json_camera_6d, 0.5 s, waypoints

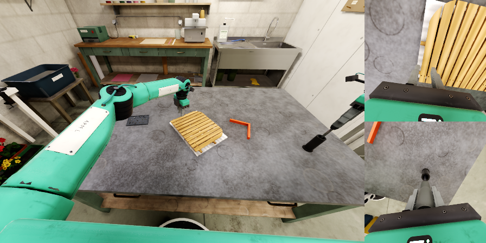R 717 -14 533, 0 72 69, 89 -31 32, 34. L -9 -57 817, -4 74 67, 55 58 -61, 30. Base. Camera 599, 0 -72 -69
{"right": {"position": [0.717, -0.014, 0.533], "rotation": [-0.448, -0.619, 0.645, 0.894, -0.313, 0.321], "gripper": 0.034}, "left": {"position": [-0.009, -0.057, 0.817], "rotation": [0.837, -0.342, 0.428, 0.546, 0.578, -0.607], "gripper": 0.030}, "base": [0.000, 0.000, 0.000]}

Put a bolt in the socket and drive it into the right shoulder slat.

{"right": {"position": [0.717, -0.040, 0.508], "rotation": [-0.449, -0.618, 0.645, 0.894, -0.313, 0.321], "gripper": 0.025}, "left": {"position": [-0.009, -0.057, 0.817], "rotation": [0.837, -0.343, 0.427, 0.546, 0.578, -0.606], "gripper": 0.030}, "base": [0.000, 0.000, 0.000]}
